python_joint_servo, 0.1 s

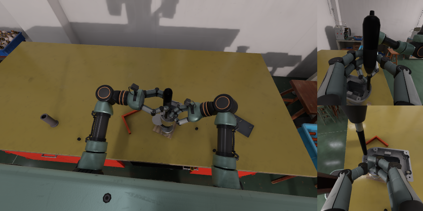R joints 3 -6 108 44 -101 18, 440 -31 215, 7 76 -64, 100 -9 0, 0, tips 0 0 141, 12 2 144, -12 2 144. L joints 5 1 102 90 -92 16, 431 10 337, -3 -100 -3, -100 3 -1, 26, tips 0 21 145, 12 -22 146, -12 -22 146. Torso joints 811. Base. Camera 123 7 799, 54 5 -84, 10 -100 0
right.servo_j([0.049, -0.111, 1.882, 0.773, -1.761, 0.310])
right.gripper.move(0.000)
right.move_thumb(0.000, 0.000, 0.141)
right.move_index(0.012, 0.002, 0.144)
right.move_middle(-0.012, 0.002, 0.144)
left.servo_j([0.081, 0.020, 1.783, 1.566, -1.607, 0.282])
left.gripper.move(0.026)
left.move_thumb(0.000, 0.021, 0.145)
left.move_index(0.012, -0.022, 0.146)
left.move_middle(-0.012, -0.022, 0.146)
torso.move(0.811)
base.move(0.000, 0.000, 0.000)

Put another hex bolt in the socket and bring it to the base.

right.servo_j([0.051, -0.107, 1.884, 0.778, -1.763, 0.313])
right.move_thumb(0.000, 0.012, 0.133)
right.move_index(0.012, -0.010, 0.138)
right.move_middle(-0.012, -0.010, 0.138)
left.servo_j([0.081, 0.020, 1.784, 1.566, -1.607, 0.283])
left.gripper.move(0.011)
left.move_thumb(0.000, -0.002, 0.134)
left.move_index(0.012, -0.001, 0.138)
left.move_middle(-0.012, -0.001, 0.139)
